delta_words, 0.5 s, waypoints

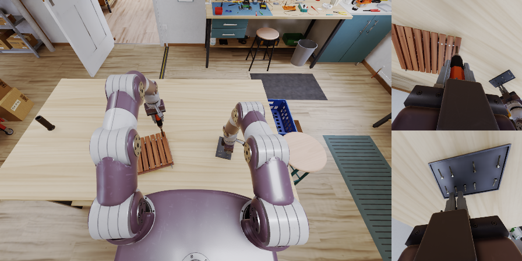R 206 911 450, 14 99 -5, 27 1 96, 7. L -205 728 554, 0 100 -1, 95 0 31, 31. Base. Camera 1705, 0 83 55, 100 0 0

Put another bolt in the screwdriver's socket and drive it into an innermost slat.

R right 2 down 17 tipright 2 open 10 L right 3 up 1 near 1 tipaway 0 close 31 B500500500
